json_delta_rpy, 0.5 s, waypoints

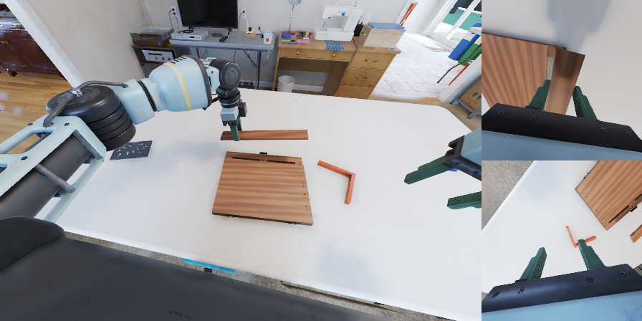R 417 -301 1010, 21 5 -98, 46 87 14, 62. L 652 118 875, 0 -17 -98, 100 3 0, 44. Base. Head 11 50. Camera 203 15 1267, 63 13 -77, 20 -98 0

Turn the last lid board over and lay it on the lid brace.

{"right": {"position": {"x": -2.6, "y": -10.7, "z": -5.2}, "rotation": {"roll": -3.0, "pitch": 0.1, "yaw": 0.6}}, "left": {"position": {"x": 15.1, "y": 17.3, "z": -58.9}, "rotation": {"roll": 9.1, "pitch": 0.2, "yaw": 3.5}, "grip": 0.35}, "head": {"pan": -0.1, "tilt": 0.0}}
